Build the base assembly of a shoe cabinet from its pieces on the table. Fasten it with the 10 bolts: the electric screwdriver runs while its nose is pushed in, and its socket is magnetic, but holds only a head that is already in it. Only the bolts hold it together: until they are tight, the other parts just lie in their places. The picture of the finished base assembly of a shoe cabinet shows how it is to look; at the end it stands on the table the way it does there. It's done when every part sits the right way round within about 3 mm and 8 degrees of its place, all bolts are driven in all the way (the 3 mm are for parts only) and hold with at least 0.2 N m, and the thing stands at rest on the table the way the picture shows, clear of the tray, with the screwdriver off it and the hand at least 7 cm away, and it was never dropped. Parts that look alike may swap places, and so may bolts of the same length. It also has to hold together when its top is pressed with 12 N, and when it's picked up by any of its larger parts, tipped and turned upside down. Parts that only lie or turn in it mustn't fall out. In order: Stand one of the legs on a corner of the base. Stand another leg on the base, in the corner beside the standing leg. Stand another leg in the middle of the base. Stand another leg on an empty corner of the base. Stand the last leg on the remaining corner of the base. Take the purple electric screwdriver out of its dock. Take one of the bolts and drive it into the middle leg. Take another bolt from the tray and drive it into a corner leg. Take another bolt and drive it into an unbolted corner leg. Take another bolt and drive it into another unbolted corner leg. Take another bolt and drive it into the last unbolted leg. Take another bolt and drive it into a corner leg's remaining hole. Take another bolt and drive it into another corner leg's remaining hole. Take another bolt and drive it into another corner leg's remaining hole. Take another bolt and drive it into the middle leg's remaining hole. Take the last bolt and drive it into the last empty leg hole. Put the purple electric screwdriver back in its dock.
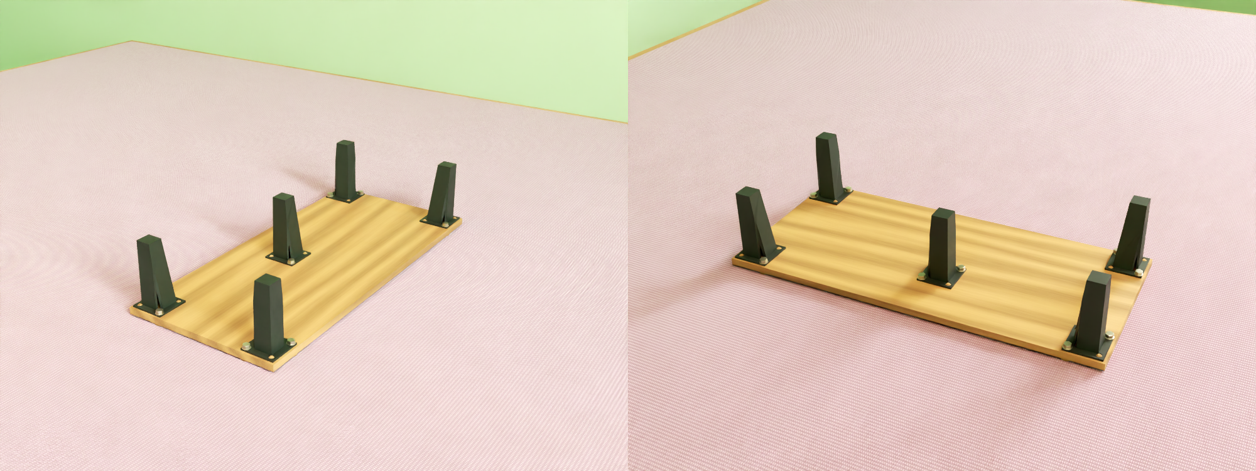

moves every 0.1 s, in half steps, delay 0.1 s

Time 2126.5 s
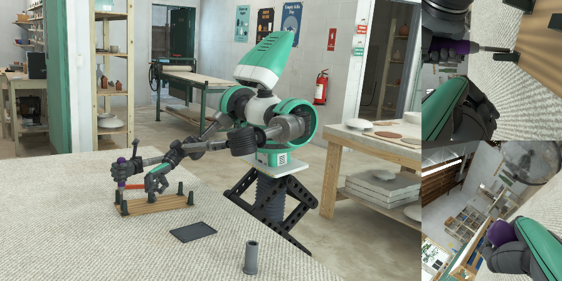C514 R431617588549488414413492452000t535563603i520535571m505536568r491533563l478532560e487623701 L456644593516576437597501525000t521456581i517452624m506457574r490460566l478461560e533579575

hold
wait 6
R502500500
R502502500
R502504500
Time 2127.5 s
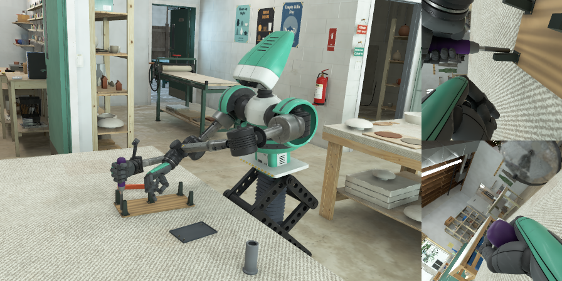C514 R431617588549488414413492452000t535563603i520535571m505536568r491533563l478532560e487623701 L456644593516576437597501525000t521456581i517452624m506457574r490460566l478461560e533579575

R502506500
hold
R502502500
hold
